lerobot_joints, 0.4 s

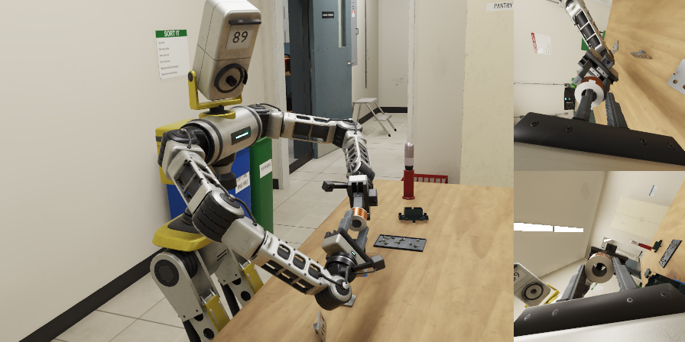R joints 70 44 -112 69 35 85 -76, 470 -136 218, 0 91 42, 49 36 -79, 48. L joints 78 30 -97 99 -57 8 -142, 465 -99 212, 21 -93 -29, 1 30 -96, 24. Torso joints 399. Base. Camera 789 -1313 667, -42 87 -25, 90 42 -6
{"right_j1.pos": 70.3, "right_j2.pos": 44.0, "right_j3.pos": -111.6, "right_j4.pos": 69.0, "right_j5.pos": 35.2, "right_j6.pos": 85.2, "right_j7.pos": -75.5, "right_grip.pos": 43, "left_j1.pos": 77.6, "left_j2.pos": 30.2, "left_j3.pos": -96.9, "left_j4.pos": 99.2, "left_j5.pos": -56.6, "left_j6.pos": 8.3, "left_j7.pos": -142.1, "left_grip.pos": 22, "t1.pos": 398.8, "forward.pos": 0.0, "left.pos": 0.0, "turn_left.pos": 0.0}

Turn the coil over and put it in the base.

{"right_j1.pos": 70.3, "right_j2.pos": 44.1, "right_j3.pos": -111.5, "right_j4.pos": 69.3, "right_j5.pos": 35.2, "right_j6.pos": 85.2, "right_j7.pos": -75.7, "right_grip.pos": 33, "left_j1.pos": 79.8, "left_j2.pos": 30.0, "left_j3.pos": -99.5, "left_j4.pos": 100.1, "left_j5.pos": -56.9, "left_j6.pos": 6.1, "left_j7.pos": -140.4, "left_grip.pos": 12, "t1.pos": 398.8, "forward.pos": 0.0, "left.pos": 0.0, "turn_left.pos": 0.0}
